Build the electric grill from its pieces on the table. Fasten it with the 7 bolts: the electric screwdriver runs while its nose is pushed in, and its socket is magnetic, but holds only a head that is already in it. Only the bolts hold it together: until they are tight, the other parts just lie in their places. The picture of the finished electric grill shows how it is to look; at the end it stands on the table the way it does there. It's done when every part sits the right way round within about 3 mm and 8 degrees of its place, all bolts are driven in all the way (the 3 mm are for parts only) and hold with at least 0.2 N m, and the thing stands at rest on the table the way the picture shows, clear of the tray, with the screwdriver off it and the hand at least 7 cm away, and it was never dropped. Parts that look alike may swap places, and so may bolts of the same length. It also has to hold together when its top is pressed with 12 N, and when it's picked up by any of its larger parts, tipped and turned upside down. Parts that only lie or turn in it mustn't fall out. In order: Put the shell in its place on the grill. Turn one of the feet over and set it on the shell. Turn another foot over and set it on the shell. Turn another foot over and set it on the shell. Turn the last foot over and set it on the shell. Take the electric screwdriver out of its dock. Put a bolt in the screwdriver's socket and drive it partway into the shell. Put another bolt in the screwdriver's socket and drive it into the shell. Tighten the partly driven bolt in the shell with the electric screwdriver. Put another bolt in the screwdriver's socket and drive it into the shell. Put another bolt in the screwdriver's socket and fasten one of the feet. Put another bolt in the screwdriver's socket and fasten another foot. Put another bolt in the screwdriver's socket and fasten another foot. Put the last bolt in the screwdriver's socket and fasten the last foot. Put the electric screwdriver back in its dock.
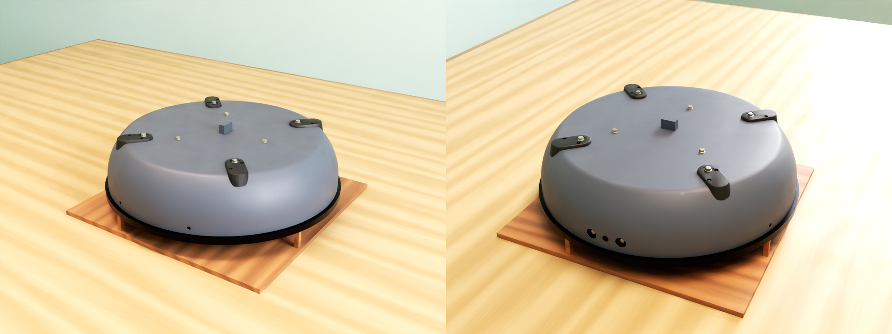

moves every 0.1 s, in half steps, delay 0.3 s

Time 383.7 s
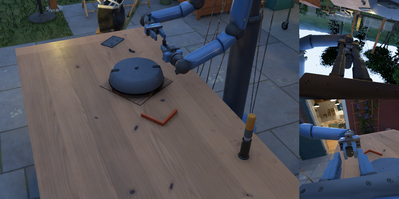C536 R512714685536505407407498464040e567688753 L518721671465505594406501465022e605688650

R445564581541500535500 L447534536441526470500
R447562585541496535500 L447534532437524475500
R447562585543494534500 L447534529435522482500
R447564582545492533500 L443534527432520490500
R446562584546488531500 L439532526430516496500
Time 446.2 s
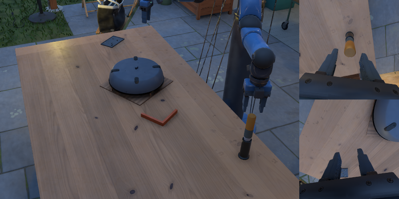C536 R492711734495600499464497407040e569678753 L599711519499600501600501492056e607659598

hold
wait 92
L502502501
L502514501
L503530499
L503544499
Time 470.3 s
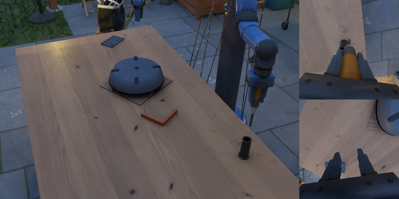C536 R477711743495600498474497404040e549678771 L606710540500600500600500502034e604659621

B503484511
hold
hold
hold
hold
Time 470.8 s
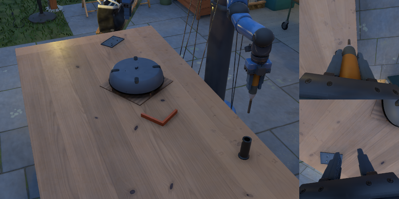C536 R465711749496600498481497402040e538678780 L608709556500600500600500510034e602659633

hold
hold
hold
hold
hold
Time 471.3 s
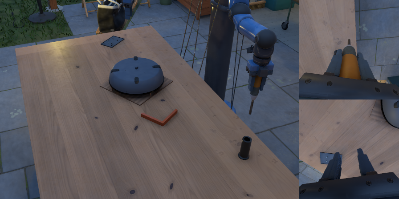C536 R466711748495600498481497402040e538678780 L610710555499600500600500510034e602658633

hold
hold
hold
hold
hold
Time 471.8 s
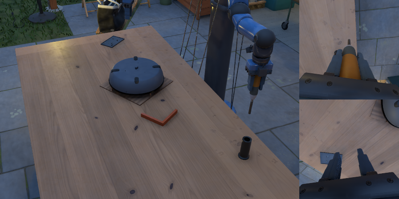C536 R466711748495600498481497402040e538678780 L610710555499600501600500510034e602659633

hold
hold
hold
hold
hold
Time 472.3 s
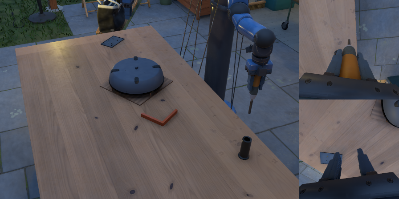C536 R466711748495600498481497402040e538678780 L609710555500600500600500510034e602659633

hold
hold
hold
hold
hold
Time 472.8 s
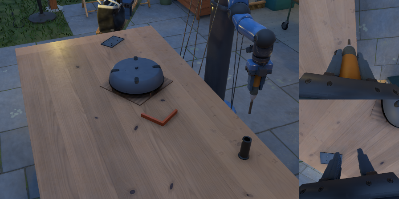C536 R466711748495600498481497402040e538678780 L609710555500600500600500510034e602659633

hold
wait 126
R497504506500502500503 L493496507499502501500
R490516516500504503500 L482496522500506503500
R481530531501508504495 L465496536500512506500
R470544549501512504500 L447496552499516510500
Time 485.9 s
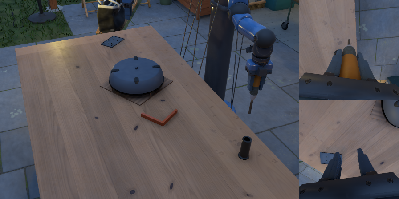C536 R466711748495600498480497402040e538678780 L609710555499600500600501509034e602659634

R463556559502514507487 L435496565499520513500
R459562563503514508500 L431494572500524514500
R457562564503514508496 L429492573502524516500
R460562567503516508500 L428492575502524516500
R462564569506514508496 L426492576502526516500
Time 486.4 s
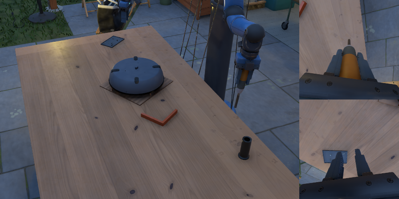C536 R457724761490599500470497405030e539678781 L594709570490599500599510492034e598668647

R459562569506514508500 L428490575502526516500
R455562567506514508496 L428490575502524516500
R456562569504512507500 L426490573499524516500
R456562569504512507496 L425490575499524516500
R456562569506512508500 L426492576500524517500
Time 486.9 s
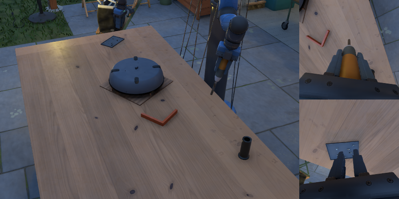C536 R445742780484598506457499410018e534678780 L574707590476597505592524470034e595674663

R459560566506510508496 L426494576503524517500
R464554560506510506500 L426494576505524515500
R471544550504508504500 L428492575505524515500
R479532536504506504500 L428492575507524515500
R488518521 L428490578509526514500
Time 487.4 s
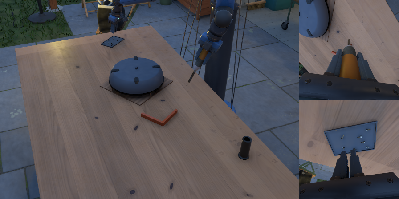C536 R434759798479597512448500415010e521676783 L554706611464593513579537450034e594677677

R496506510 L429490579510528513500
L428488578512528511500
L428488578512528511500
L429490576512526511500
L429492576510526513500
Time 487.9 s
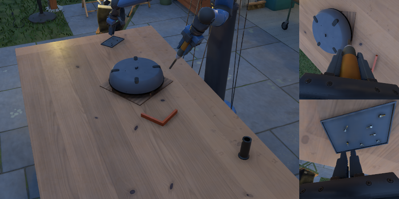C536 R431764803478596515446500416010e516674784 L534704633459587529559549436034e593678682

L428490578510526513500
L428488578510524513500
L426488576510524513500
L431492575513524513500
L433492575513526513500
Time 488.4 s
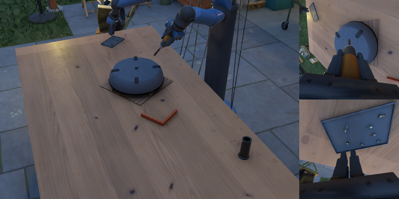C536 R431764803478596515446500416010e516674784 L514702654460579547536560429034e590677682

L432490576512526511500
L433488575511524508500
L439486569511522508500
L449488556509518508500
L465492539506512506500
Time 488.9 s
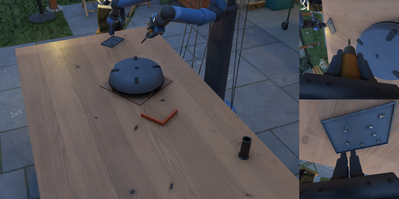C536 R431764803478596515446500416010e516674784 L497700673466570562515570430034e584676680

L479494522506506503500
L492496509
hold
hold
hold
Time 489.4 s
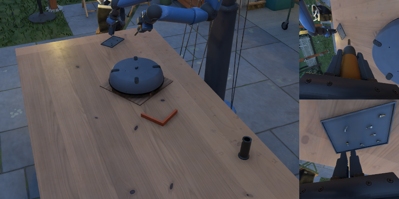C536 R431764803478596515446500416010e516674784 L487698685471564571503574433034e575674678

hold
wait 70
R500504500500502503500
R499514501504502507500
R499522501507502510500
R499522501504502510500
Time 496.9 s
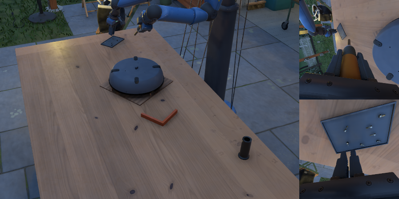C536 R431764803478596515446500416010e516674784 L487698685471564571503575433034e574674678

R500518500504502507500
R501514501
R500510503
R499510501
R500508500500500500490
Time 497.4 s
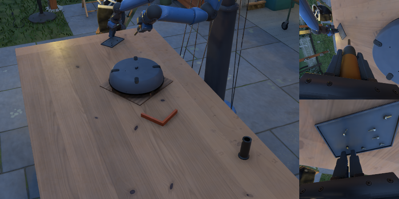C536 R431770803471594520444500417010e516674784 L487698685471564571503574433034e574674678

hold
hold
hold
hold
hold
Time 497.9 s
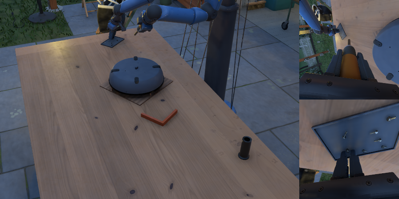C536 R430771804471594520444500417010e514674784 L487698685471564571503575433034e574674678

hold
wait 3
R500494500
R501482501
R501470496497500500500
R505462486490502499500
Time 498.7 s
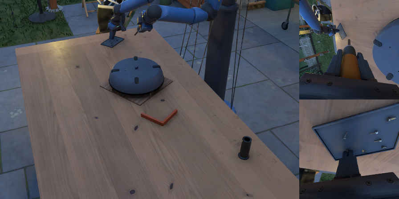C536 R431771804471594520444500417002e514674784 L487698685471564571503575433034e574674678

R516462463477508495500
R528472427460514489500
R538482403449518487500
R541482395445520483500
R542480393443522478500
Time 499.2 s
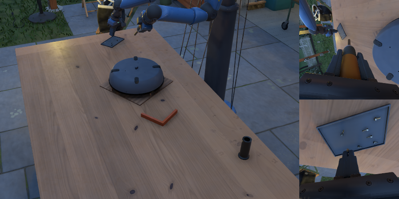C536 R433763797475596509440491420002e522676783 L487698685471564571503575433034e574674678

R542478393443520478500
R542478393442520477500
R542474393443520476500
R542470393444520474500
R543468395446520473500
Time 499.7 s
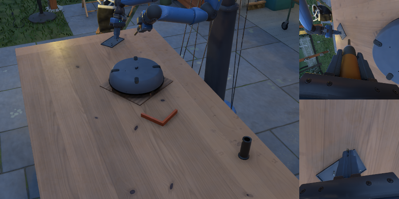C536 R445758769489592462423468445002e526677782 L487698685471564571503575433034e574674678

R541468395446518470500
R539468396446518470500
R538468400446518470500
R539470402447518468500
R535470406450518471500
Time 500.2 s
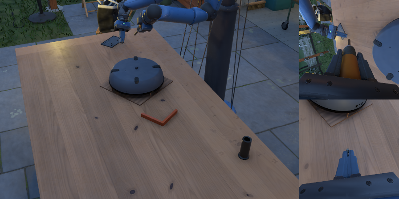C536 R456749739499563422407471478002e528677781 L487698685471564571503574433034e574674678

R532470415454516473500
R526474430461514477500
R519482452473510482500
R512490473484506490500
R504496490493502496500
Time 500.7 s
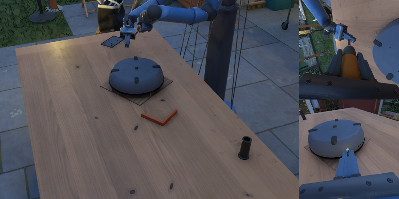C536 R464742716497526403400490500002e528677779 L487698685471564571503574433034e574674678

R501500499
hold
hold
hold
hold
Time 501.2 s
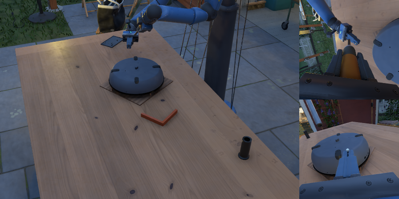C536 R467739709494512401400499506002e527677778 L487698685471564571503574433034e574674678

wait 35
R500502500503500500500 L499500501499502499500
R500514500516500498500 L492504511491502492500
R501530501530500498500 L481510526481502482500
R501544504544500498500 L468518542467502471500
R500550506549500498500 L457522553456500465500
R499540507540502499500 L449524559446498467500
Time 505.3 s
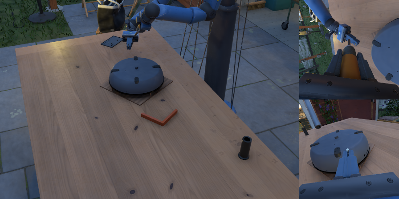C536 R467742709494521402400500506002e528677778 L485700686475569568506571430034e573674678

R497524506525502500500 L444524560440496473500
R499512504513500498500 L447522555442496483500
R501502501 L456516543450498491500
L469510532463498498500
L483504520476498502500
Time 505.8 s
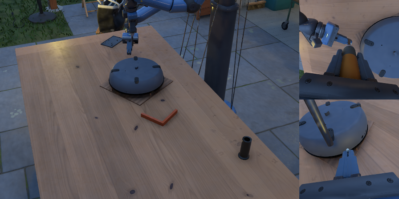C536 R467752710494553415400499506002e534678779 L471708703500598520523520405034e549665690

L494500509
hold
L501498499500500500500
hold
hold
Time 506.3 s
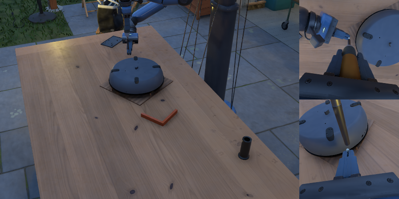C536 R467752710495553415400499506002e534678779 L466709708501600500524500403034e544661696

hold
hold
hold
hold
L500496500
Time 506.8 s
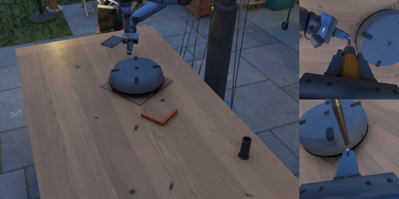C536 R467752710495553415400499506002e534678779 L466710708501600500524500403034e544661696

hold
hold
hold
hold
hold
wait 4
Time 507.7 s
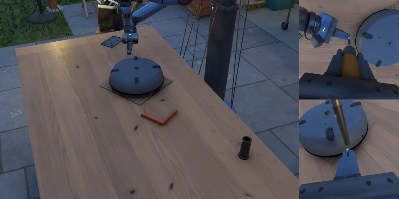C536 R467752710495553415400499506002e534678779 L466709708501600500524500403034e544661696

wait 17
R499492499
R497484497
R497482497
R499486499
R500488500
R500490500
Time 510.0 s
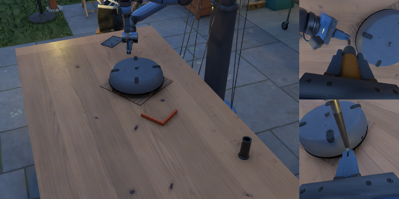C536 R466749709495553415400499506002e535678779 L466709708501600500524500403034e544661696

R500492500
R500492500
hold
R501498499500500500500
hold
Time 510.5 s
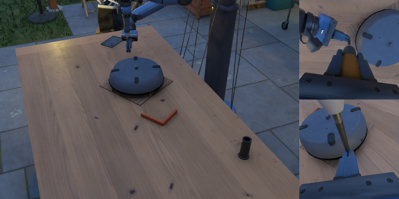C536 R466747709495553415400499506002e536678780 L466709708501600500524500403034e544661696

R501498501
hold
hold
hold
hold
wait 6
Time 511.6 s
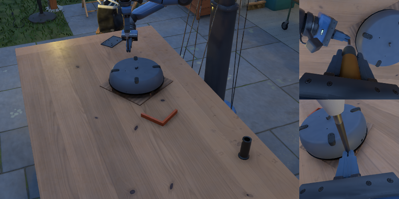C536 R466747709495553415400499506002e536678780 L466709708501600500524500403034e544661696

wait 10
R500500500500500500514
R500500500500500500508
hold
hold
hold
hold
hold
hold
R502498507
